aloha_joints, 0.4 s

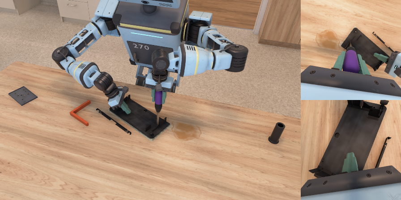R joints 92 33 -80 107 -98 64 -31, 436 -12 33, -9 52 -85, 99 17 0, 0. L joints 128 39 -92 110 -83 91 -109, 473 158 185, 0 0 -100, 0 -100 0, 34. Torso joints 373. Base. Camera 1341 382 942, -73 -22 -65, -30 95 1
[2.235, 0.680, -1.606, 1.920, -1.440, 1.585, -1.903, 0.31, 1.604, 0.567, -1.397, 1.876, -1.707, 1.110, -0.541, 0.00, 0.373, 0.000, 0.000, 0.000]

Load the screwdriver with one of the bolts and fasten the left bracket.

[2.232, 0.684, -1.607, 1.919, -1.445, 1.583, -1.907, 0.23, 1.604, 0.568, -1.397, 1.877, -1.708, 1.109, -0.541, 0.00, 0.373, 0.000, 0.000, 0.000]
